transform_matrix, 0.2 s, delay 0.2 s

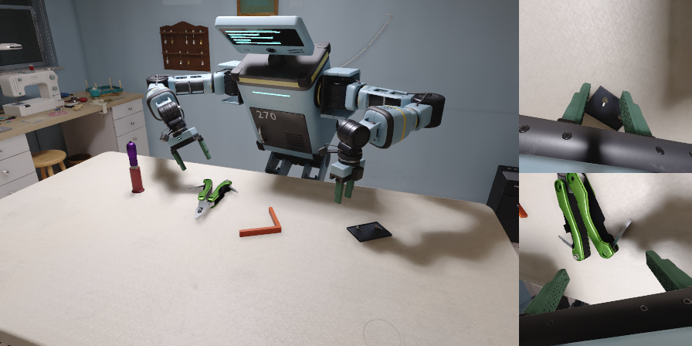R 453 -171 111, -7 46 -88, 28 -84 -46, 110. L 427 408 105, -4 -5 -100, -96 29 2, 43. Base. Camera 1366 670 601, -78 -47 -40, -52 86 0
right matrix: 0.959 0.275 -0.070 0.453 0.275 -0.842 0.465 -0.171 0.069 -0.465 -0.883 0.111; gripper: 0.110
left matrix: -0.283 -0.958 -0.036 0.427 -0.957 0.285 -0.052 0.408 0.060 0.020 -0.998 0.105; gripper: 0.043
base: 0.000 0.000 0.000

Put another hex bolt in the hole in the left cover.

right matrix: 0.959 0.275 -0.070 0.453 0.275 -0.842 0.464 -0.170 0.068 -0.464 -0.883 0.111
left matrix: -0.273 -0.962 0.013 0.427 -0.959 0.274 0.076 0.460 -0.076 0.008 -0.997 0.072; gripper: 0.048
